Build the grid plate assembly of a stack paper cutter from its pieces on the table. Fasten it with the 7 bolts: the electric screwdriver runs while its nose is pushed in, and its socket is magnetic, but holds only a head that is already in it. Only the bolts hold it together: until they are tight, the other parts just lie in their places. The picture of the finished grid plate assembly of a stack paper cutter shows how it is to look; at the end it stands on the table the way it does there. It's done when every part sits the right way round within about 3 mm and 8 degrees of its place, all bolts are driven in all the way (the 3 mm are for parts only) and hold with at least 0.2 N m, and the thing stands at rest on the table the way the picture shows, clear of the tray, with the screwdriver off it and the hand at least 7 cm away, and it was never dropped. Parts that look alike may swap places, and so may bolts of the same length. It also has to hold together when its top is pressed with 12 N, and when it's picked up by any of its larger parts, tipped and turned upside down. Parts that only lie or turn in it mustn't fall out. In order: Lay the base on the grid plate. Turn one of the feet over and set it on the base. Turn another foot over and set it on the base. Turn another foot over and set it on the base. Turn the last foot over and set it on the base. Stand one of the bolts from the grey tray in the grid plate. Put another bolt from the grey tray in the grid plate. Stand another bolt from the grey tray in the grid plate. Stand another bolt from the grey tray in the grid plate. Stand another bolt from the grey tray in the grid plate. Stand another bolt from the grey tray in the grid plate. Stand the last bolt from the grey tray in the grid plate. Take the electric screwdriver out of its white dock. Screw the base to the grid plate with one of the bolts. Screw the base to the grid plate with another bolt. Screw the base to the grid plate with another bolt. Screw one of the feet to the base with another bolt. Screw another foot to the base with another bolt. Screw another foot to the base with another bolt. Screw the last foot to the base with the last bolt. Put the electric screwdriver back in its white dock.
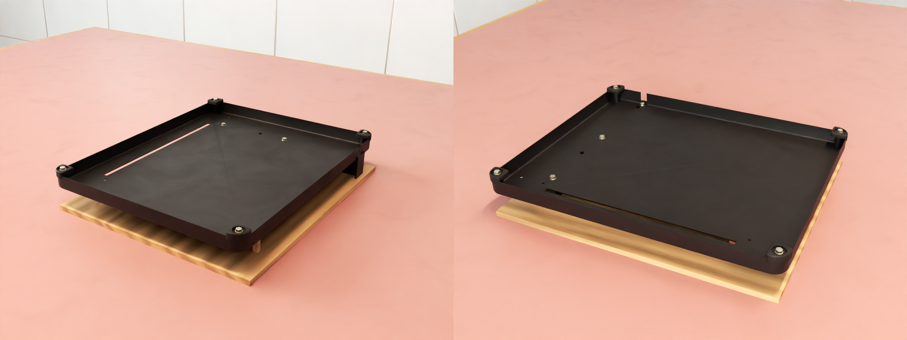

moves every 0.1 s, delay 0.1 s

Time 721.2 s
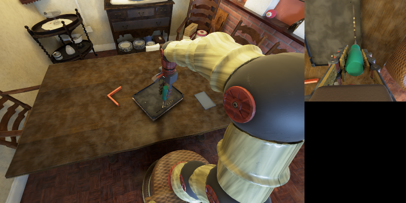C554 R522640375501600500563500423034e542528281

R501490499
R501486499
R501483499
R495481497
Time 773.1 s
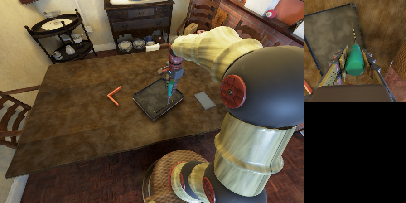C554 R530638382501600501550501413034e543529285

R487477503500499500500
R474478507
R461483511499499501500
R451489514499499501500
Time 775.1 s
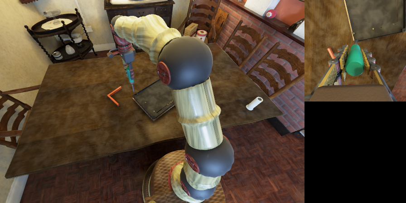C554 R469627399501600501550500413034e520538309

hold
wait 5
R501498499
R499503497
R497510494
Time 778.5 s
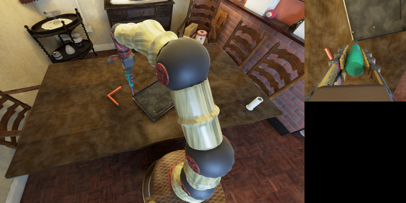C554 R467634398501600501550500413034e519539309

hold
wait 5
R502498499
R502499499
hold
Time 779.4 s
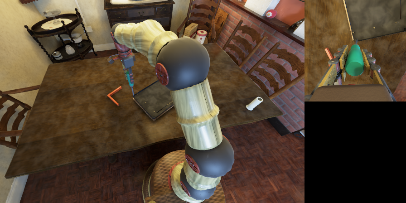C554 R467634398501600501550500413034e519539309

R501499499
hold
hold
hold
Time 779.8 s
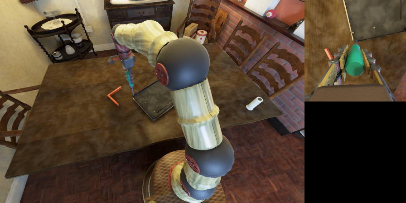C554 R467635398501600501550500413034e519539310

hold
hold
hold
hold
hold
R501498499
R501499499
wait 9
R501498499
hold
hold
R501498499
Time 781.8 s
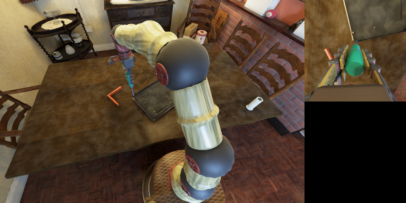C554 R467635398501600501550500413034e519539310

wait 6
R501496499
R502494499
R502492499
R501491499
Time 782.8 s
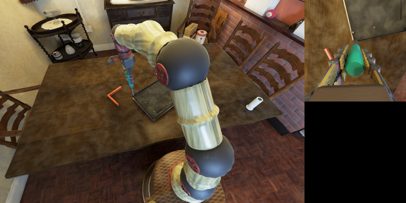C554 R467635398501600501550500413034e519539309

R501489500
R502486500
R504485501
R506487501
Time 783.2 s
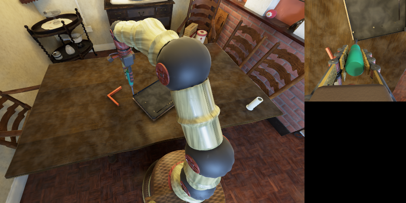C554 R468631398501600501550500413034e519538309

R506490501
R504494501
hold
hold
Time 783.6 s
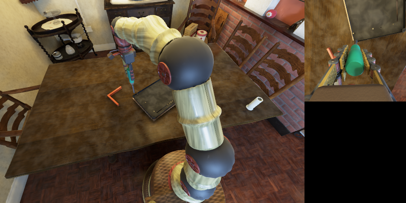C554 R469628399501600501550500413034e520537309

hold
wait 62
R503497499
R509497497500501501500
R517497495500503501500
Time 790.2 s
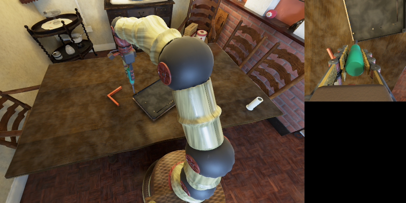C554 R469628399501600501550500413034e520537309

R531496492500505500500
R542496490500507500500
R549497488500508500500
R551498487500509500500
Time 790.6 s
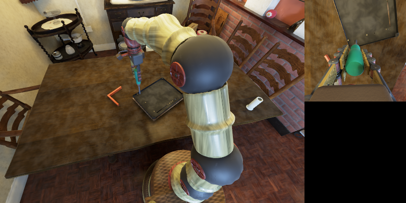C554 R482628396500600501543501410034e526534304

R552500485500509499500
R552500485499510499500
R552499486499510499500
R552498487500510499500
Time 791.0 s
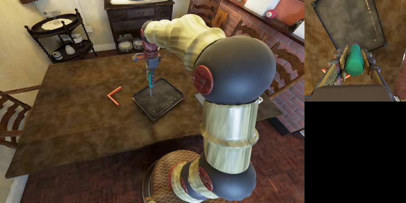C554 R503629391500600501531501405034e534531295

R552500487500511499500
R552502487500511499500
R549505489499511499500
R543506491500510499500
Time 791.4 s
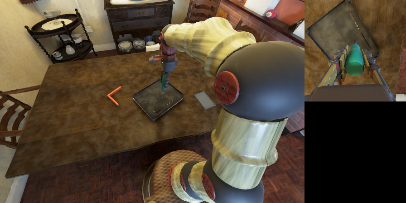C554 R524630386500600501516501401034e541528288

R531507494500507499500
R519506496500504499500
R508503498
R502500499500501500500
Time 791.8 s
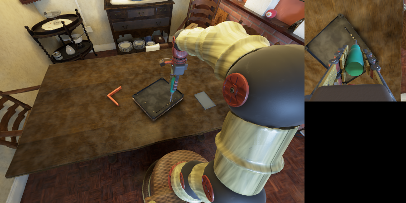C554 R535634384501600501507501400034e543528285

hold
hold
hold
hold
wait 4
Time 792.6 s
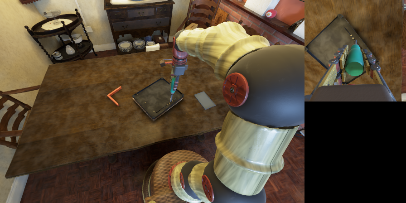C554 R535634384501600501506501400034e543528285

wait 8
R500499499
R498505501
R497512502
R497512502
R498505500
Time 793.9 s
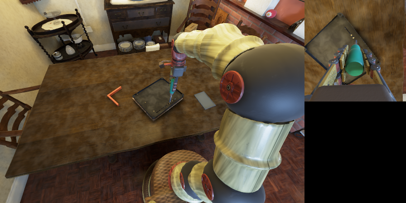C554 R534637385501600501506501400034e543529287

hold
hold
hold
hold
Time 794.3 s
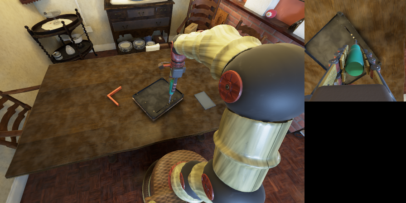C554 R533638385501600501507501400034e543529288

R501498500
hold
hold
R501499499
R501503499
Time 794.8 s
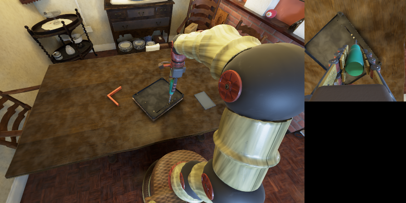C554 R533639385501600501507501400034e543529288

R501505499
R501503499
R501499499
hold
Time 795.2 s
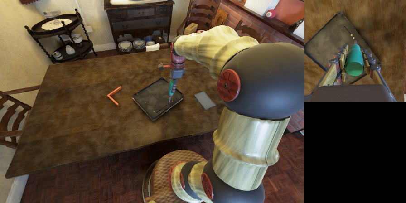C554 R533640385501600501507501400034e543529289

hold
hold
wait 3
R501498499
R501495499
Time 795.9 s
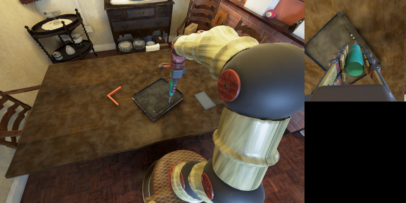C554 R533640385500600501507501400034e543529289

R501492499
R501492499
hold
hold
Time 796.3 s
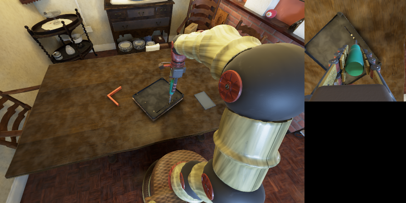C554 R533639385501600501507501400034e543529288

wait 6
R500501499
R500504499
R501504499
hold
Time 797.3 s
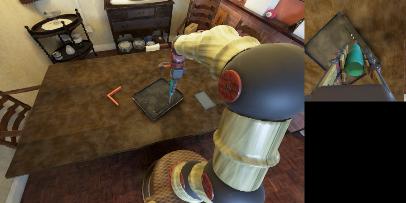C554 R533640385501600501507501400034e543529288

hold
hold
hold
hold
hold
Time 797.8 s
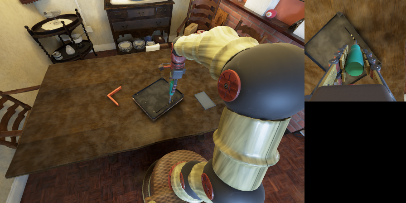C554 R533641385501600501507501400034e543529289

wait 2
R500497499
R500496499
R501494499
R501491499
R501488500
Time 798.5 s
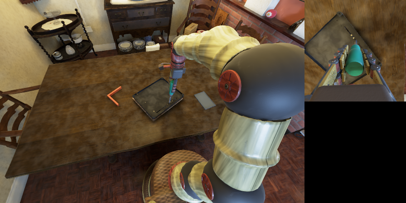C554 R533640384501600501507501400034e543529288

R500485500
R496481500
R490477501
R479477503
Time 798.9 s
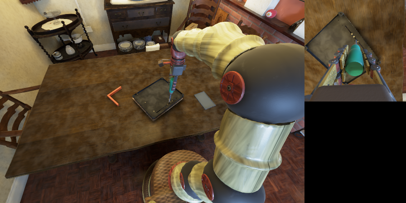C554 R532634385501600501507501400034e543529287

R468481505500499500500
R458489507
R452494509500498500500
R450497510
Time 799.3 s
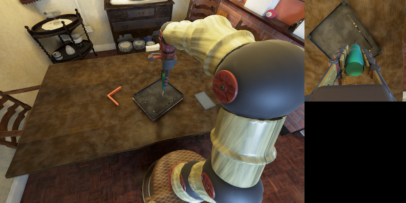C554 R518628387501600501507500400034e540528289

R451497510
R451498509
R451498508
R450498509
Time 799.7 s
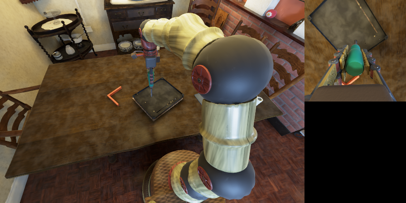C554 R498628391502600500509500400034e534531296

R451496510500501502500
R454497511
R458498511500501501500
R467498508501501501500
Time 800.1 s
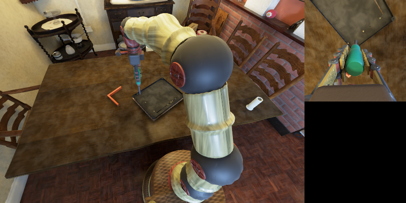C554 R480627395501600500508500400034e526534304

R476497505501501501500
R488497501
R497497500
hold
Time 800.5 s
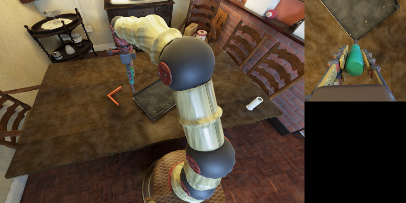C554 R469628397501600501507501400034e520537308

hold
hold
hold
hold
hold
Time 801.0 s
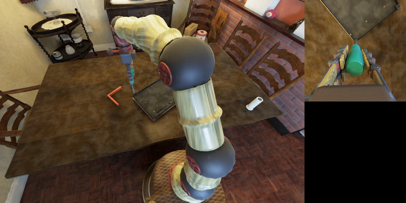C554 R469628398501600501507501400034e520537308

hold
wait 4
R500500499
R498507499
R496512498
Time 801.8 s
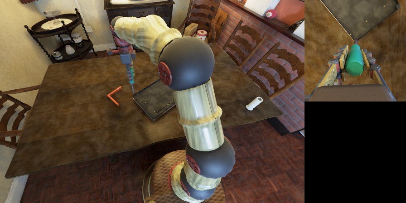C554 R468628398501600501507501400034e520537308

R497509498
hold
hold
hold
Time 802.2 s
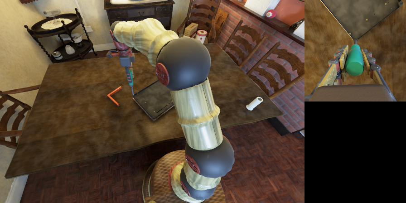C554 R467632397501600501507501400034e519538309

hold
hold
hold
hold
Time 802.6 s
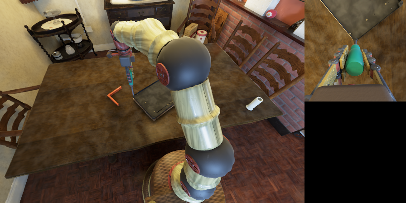C554 R467632397501600501507501400034e519538309

R501498499
R501501499
R501505499
R502504499
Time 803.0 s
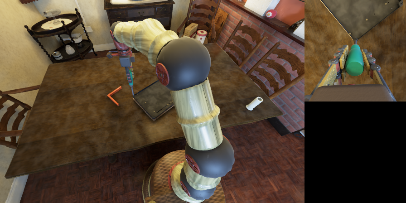C554 R467633397501600501507501400034e519538309

hold
hold
hold
R501497499
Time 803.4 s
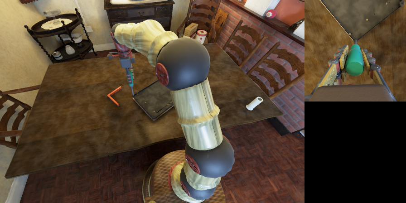C554 R467634397501600501507501400034e519539309

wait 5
R502497500
hold
hold
hold
hold
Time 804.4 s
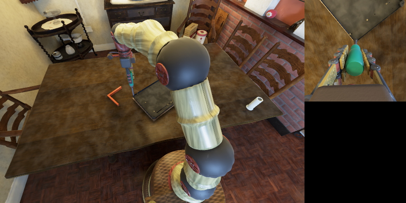C554 R467634397501600501507501400034e519539309

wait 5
R501499500
R501500500
hold
R502498499
hold
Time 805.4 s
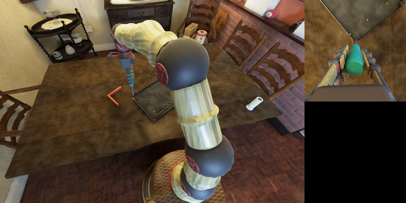C554 R467635398501600501507501400034e519539310

hold
hold
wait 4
R501498499
R501499498
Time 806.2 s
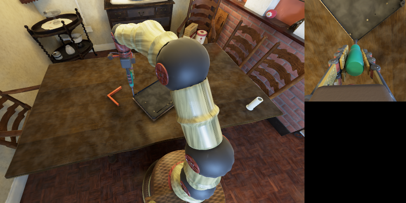C554 R468635398501600501507501400034e519539310

hold
hold
hold
hold
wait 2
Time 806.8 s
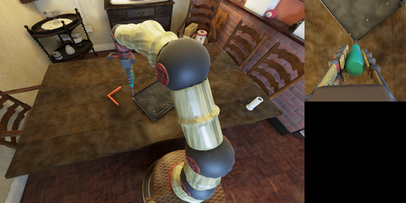C554 R467635397501600501507501400034e519539309

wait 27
R501499499
R501500499
R501501499
R501502499
hold
hold
hold
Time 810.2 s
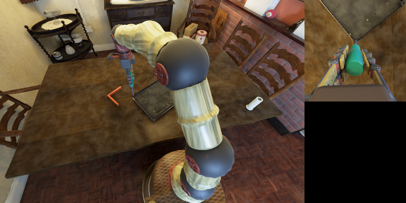C554 R467635398501600501507501400034e518539310

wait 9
R501501499
hold
R501502499
hold
hold
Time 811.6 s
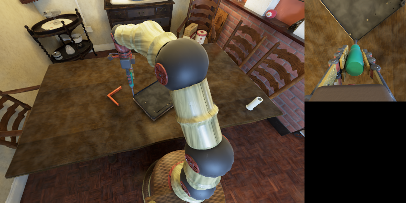C554 R467635398501600501507501400034e518539310

R501502499
hold
hold
R501502499
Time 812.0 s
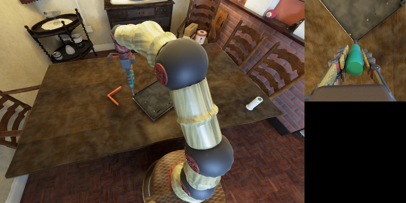C554 R467636398501600501507501400034e518539310

hold
hold
R502502499
hold
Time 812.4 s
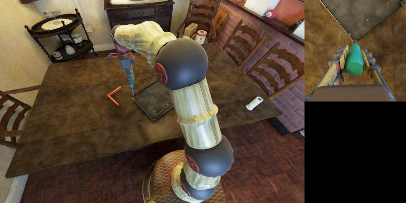C554 R467636398501600501507501400034e518539311

hold
R501502499
hold
hold
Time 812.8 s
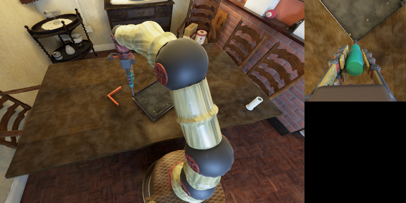C554 R467636398501600501507501400034e518539310

R501502499
hold
R501503499
hold
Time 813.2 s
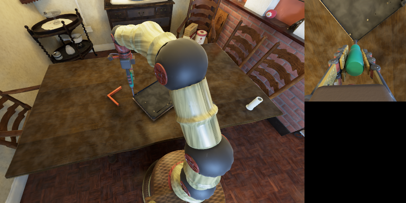C554 R467636398501600501507501400034e518539311

hold
hold
hold
hold
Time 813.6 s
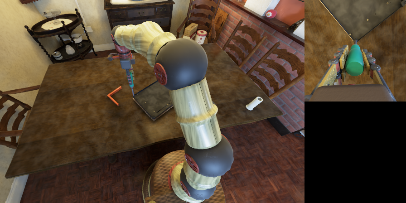C554 R467636398501600501507501400034e518539311

hold
hold
R501503498
hold
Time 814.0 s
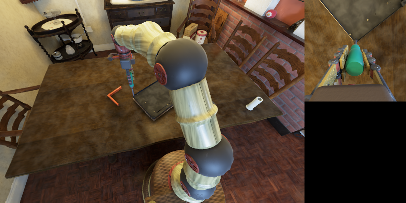C554 R467636398501600501507501400034e518539311

hold
hold
hold
R502502499
